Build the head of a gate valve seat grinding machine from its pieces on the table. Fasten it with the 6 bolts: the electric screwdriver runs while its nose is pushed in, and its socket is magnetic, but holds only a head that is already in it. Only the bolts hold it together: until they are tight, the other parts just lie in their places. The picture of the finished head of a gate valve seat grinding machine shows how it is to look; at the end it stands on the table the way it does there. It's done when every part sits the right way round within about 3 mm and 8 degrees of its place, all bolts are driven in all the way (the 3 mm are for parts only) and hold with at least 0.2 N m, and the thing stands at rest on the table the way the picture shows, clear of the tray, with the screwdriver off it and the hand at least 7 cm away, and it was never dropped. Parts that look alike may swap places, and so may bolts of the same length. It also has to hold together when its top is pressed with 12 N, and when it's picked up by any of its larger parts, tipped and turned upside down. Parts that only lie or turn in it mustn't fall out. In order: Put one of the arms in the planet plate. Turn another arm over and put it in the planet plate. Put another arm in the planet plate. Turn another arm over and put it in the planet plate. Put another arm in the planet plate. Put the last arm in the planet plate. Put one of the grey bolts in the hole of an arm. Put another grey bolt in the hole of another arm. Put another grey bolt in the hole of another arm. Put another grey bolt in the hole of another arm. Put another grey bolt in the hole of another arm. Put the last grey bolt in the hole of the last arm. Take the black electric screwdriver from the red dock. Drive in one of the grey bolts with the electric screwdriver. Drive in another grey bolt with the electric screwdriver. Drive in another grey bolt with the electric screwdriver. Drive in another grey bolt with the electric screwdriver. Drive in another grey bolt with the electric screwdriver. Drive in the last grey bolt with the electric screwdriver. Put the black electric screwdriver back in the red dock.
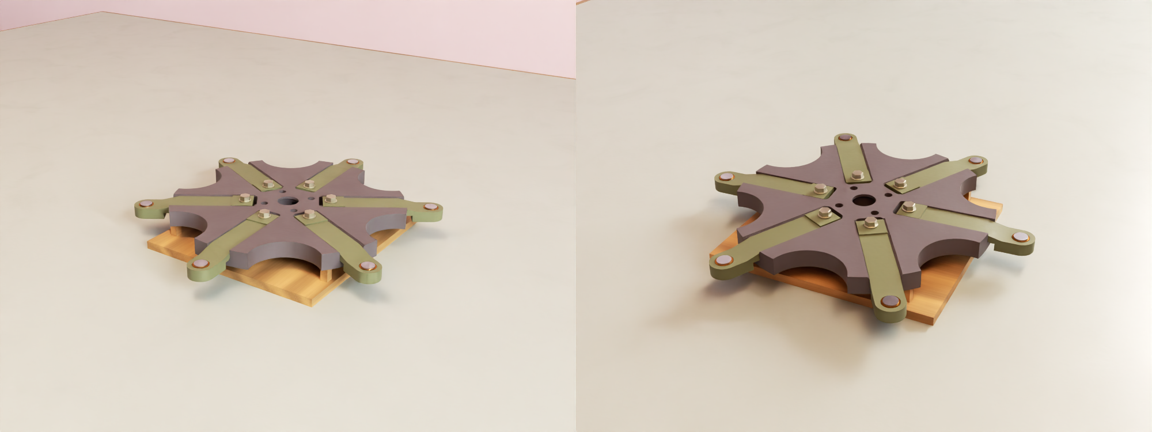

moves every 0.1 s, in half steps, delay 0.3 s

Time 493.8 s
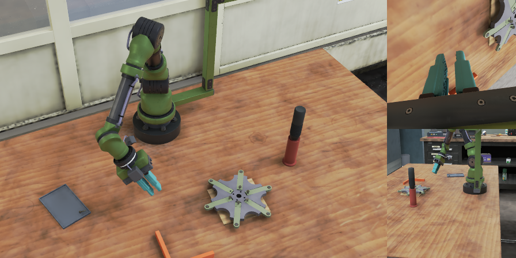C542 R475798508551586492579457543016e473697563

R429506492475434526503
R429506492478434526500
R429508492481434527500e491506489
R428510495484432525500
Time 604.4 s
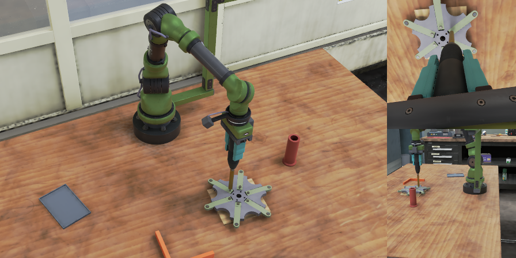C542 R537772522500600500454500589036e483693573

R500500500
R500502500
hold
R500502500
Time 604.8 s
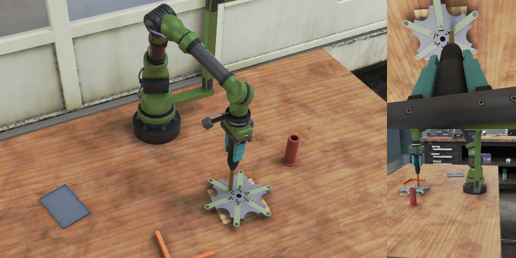C542 R537772522500600500454500589036e483693572

hold
R501504502
hold
R500504500
R500504500
R500506500
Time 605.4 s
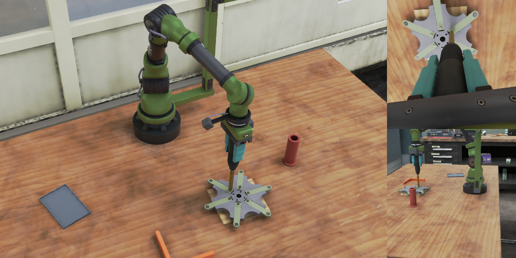C542 R538773522500600499454500589036e483693572

hold
hold
R500506500
hold
hold
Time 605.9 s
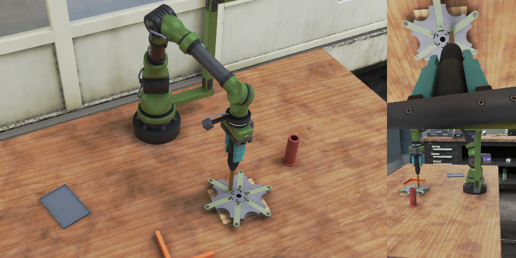C542 R538773522500600500454500589036e483693572

R500506500
hold
R500506500
hold
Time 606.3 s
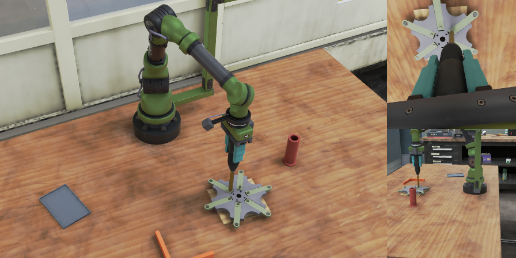C542 R538773522500600500454500589036e483693572

R500506500
R500508500
hold
hold
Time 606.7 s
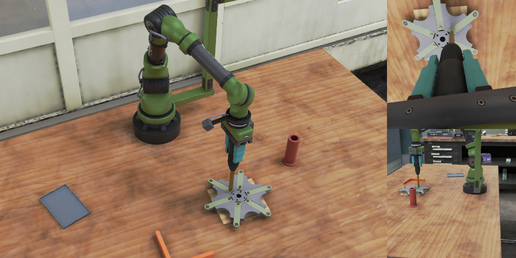C542 R538774522500600500454500589036e483693572

hold
R498508501
hold
hold
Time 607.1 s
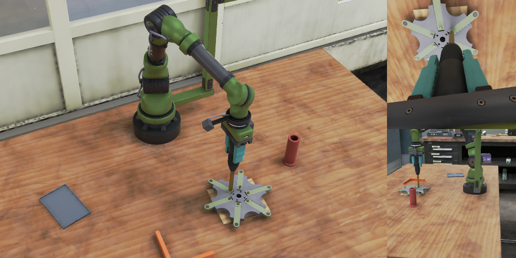C542 R538774522500600500454500589036e483693572

R500506500
hold
R500508500
hold
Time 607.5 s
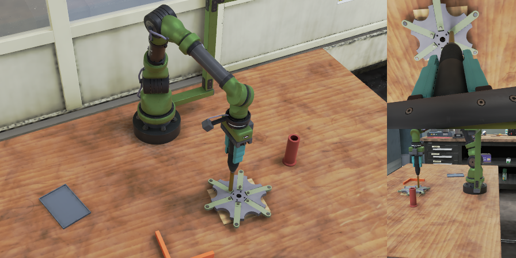C542 R538774522500600500454500589036e483693572

hold
hold
hold
hold
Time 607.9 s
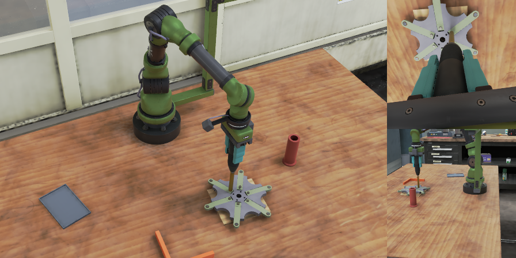C542 R538774522500600500454500589036e483693572

R500508500
hold
hold
hold
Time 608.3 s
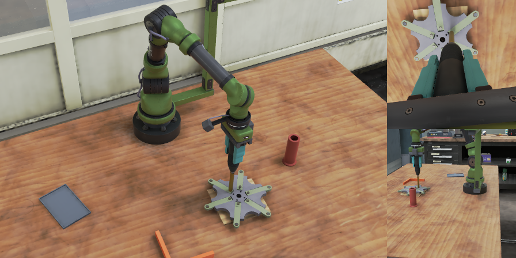C542 R538775522500600500454500589036e483693571

hold
hold
hold
hold
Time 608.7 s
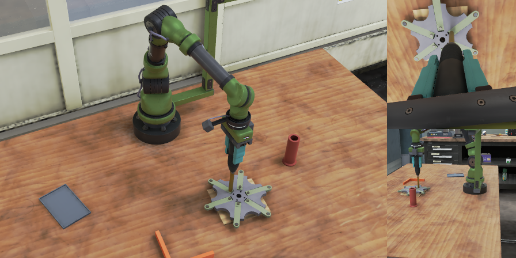C542 R538775522500600500454500589036e483693571

hold
R500506500
hold
R500506500
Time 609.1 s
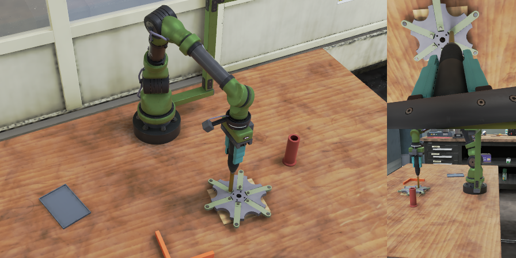C542 R538775522500600500454500589036e483693571

hold
R498506501
hold
hold
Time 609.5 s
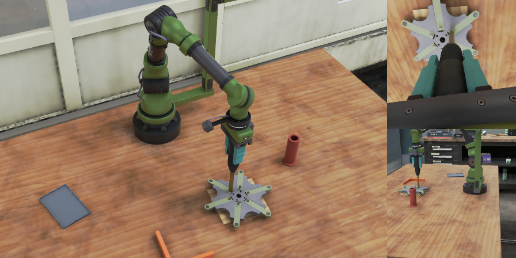C542 R538775522500600500453500589036e483693571

R500506500
hold
hold
hold
